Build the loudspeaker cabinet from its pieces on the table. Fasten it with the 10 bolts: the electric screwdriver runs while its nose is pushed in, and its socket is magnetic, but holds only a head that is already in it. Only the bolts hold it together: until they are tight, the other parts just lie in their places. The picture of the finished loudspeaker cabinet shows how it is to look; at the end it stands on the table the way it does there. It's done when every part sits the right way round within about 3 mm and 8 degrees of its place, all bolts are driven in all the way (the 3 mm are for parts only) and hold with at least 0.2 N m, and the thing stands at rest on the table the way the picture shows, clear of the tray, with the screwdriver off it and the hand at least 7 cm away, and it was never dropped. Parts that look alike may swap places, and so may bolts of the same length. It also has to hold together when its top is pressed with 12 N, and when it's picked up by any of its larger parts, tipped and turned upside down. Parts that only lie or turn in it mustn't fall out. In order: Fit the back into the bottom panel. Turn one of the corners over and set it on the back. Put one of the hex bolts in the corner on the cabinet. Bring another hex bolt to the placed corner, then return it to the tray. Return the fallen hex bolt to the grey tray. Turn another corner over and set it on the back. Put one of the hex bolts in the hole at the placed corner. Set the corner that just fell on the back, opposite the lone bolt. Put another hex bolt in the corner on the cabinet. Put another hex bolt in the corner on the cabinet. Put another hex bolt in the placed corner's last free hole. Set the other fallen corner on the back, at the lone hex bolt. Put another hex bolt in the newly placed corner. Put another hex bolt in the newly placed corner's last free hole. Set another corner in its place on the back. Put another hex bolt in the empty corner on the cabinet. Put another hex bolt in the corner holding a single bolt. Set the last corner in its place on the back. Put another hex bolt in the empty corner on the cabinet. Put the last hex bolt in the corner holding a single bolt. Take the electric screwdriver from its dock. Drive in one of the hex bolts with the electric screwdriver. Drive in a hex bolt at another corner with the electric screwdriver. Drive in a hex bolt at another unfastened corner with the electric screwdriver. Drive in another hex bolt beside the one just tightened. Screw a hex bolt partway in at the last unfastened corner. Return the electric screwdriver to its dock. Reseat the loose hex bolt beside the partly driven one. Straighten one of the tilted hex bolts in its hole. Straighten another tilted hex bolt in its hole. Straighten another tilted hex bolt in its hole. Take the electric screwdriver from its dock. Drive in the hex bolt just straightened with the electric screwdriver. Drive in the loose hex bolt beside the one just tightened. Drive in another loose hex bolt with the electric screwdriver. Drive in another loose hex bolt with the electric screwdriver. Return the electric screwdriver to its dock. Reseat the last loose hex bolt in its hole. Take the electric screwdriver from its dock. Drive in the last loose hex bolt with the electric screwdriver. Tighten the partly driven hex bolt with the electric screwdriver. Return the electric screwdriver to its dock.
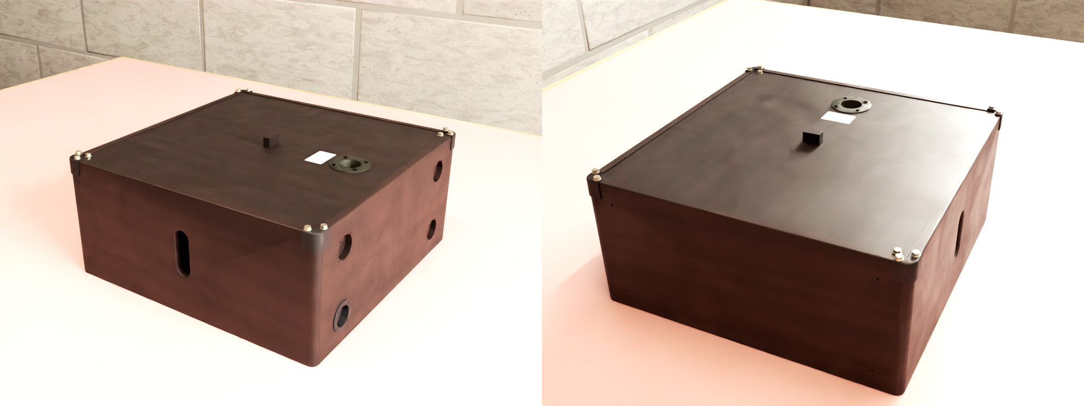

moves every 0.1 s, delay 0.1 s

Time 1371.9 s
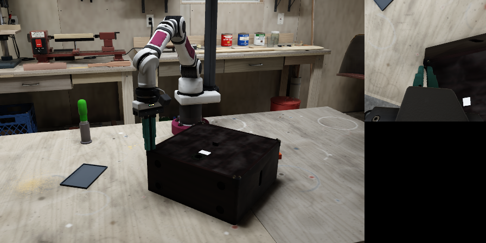C520 R473601470502600495581502558006

hold
hold
hold
hold
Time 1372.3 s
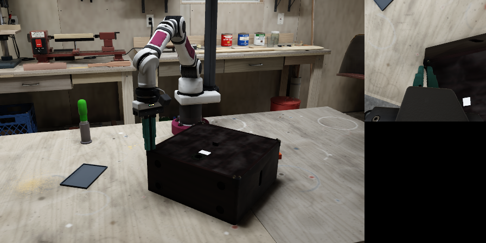C520 R473601470502600495581502558006

hold
hold
hold
hold
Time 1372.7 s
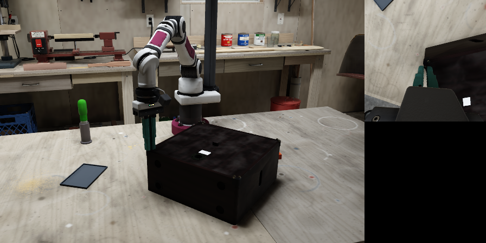C520 R473601470502600495581502558006

hold
hold
hold
hold
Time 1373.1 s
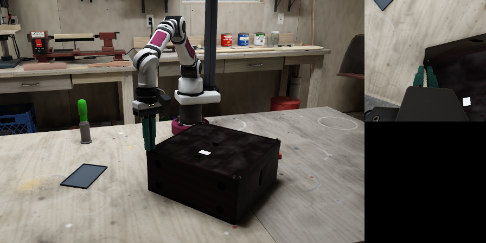C520 R473601470502600495581502558006

hold
hold
hold
hold
hold
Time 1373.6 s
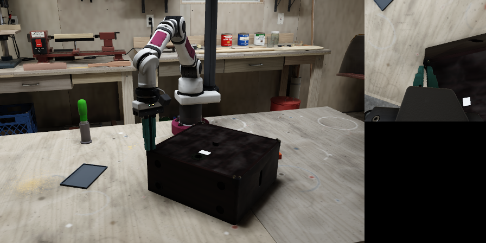C520 R473601470502600495581502558006

hold
hold
hold
hold
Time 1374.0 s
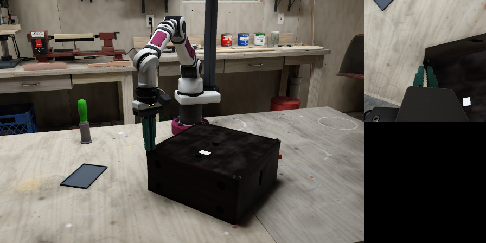C520 R473601470502600495581502558006

hold
hold
hold
hold
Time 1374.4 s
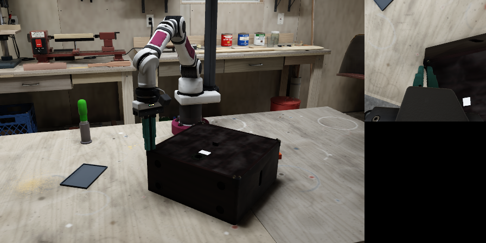C520 R473601470502600495581502558006

hold
hold
hold
hold
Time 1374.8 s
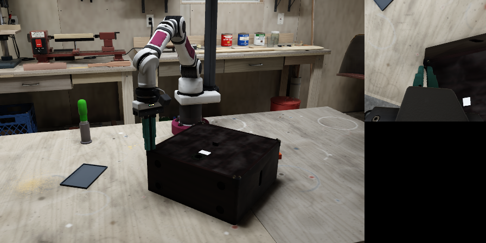C520 R473601470502600495581502558006

hold
hold
hold
hold
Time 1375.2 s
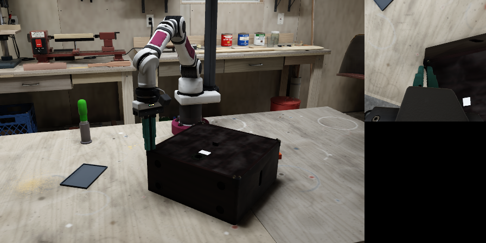C520 R473601470502600495581502558006

hold
hold
hold
hold
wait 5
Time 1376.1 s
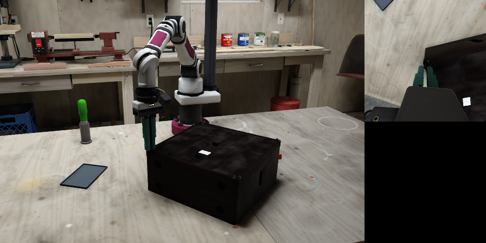C520 R473601470502600495581502558006

hold
hold
hold
hold
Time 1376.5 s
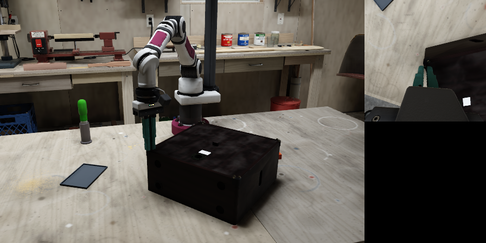C520 R473601470502600495581502558006

hold
hold
hold
hold
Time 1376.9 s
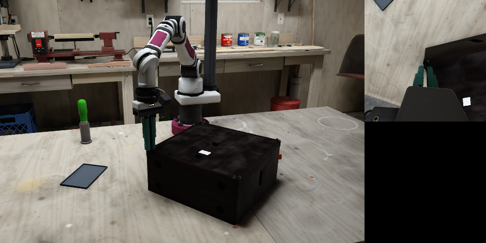C520 R473601470502600495581502558006

hold
hold
hold
R500500501
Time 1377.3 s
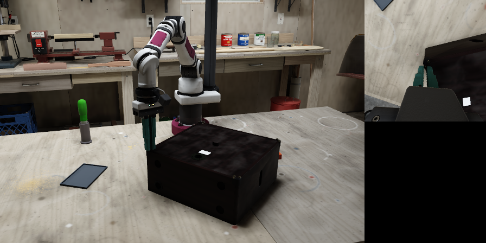C520 R473601470502600495581502558006

hold
R500500500
hold
R500501500
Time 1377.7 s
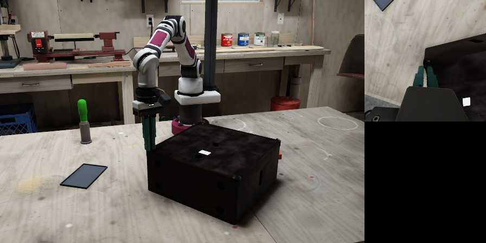C520 R473601470502600494581502558006

hold
hold
hold
hold
